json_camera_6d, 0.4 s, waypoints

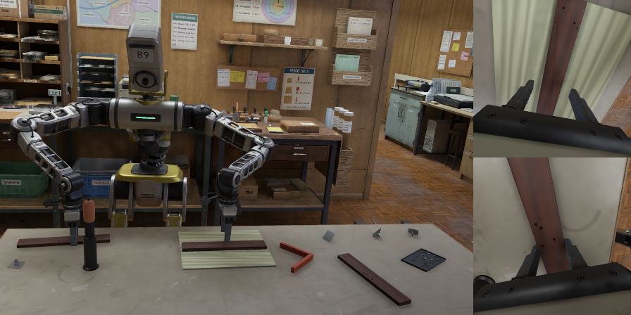R -568 285 1559, -6 96 28, -26 -28 92, 48. L -39 268 1569, -7 96 28, -17 -29 94, 70. Base. Camera 1515, 6 -96 -28
{"right": {"position": [-0.568, 0.285, 1.559], "rotation": [-0.964, 0.020, -0.266, -0.261, -0.282, 0.923], "gripper": 0.048}, "left": {"position": [-0.039, 0.268, 1.569], "rotation": [-0.983, -0.018, -0.184, -0.172, -0.288, 0.942], "gripper": 0.070}, "base": [0.000, 0.000, 0.000]}

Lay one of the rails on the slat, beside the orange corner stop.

{"right": {"position": [-0.560, 0.249, 1.549], "rotation": [-0.969, 0.051, -0.240, -0.245, -0.291, 0.925], "gripper": 0.038}, "left": {"position": [-0.064, 0.243, 1.568], "rotation": [-0.934, -0.204, -0.294, -0.209, -0.357, 0.911], "gripper": 0.070}, "base": [0.000, 0.000, 0.000]}
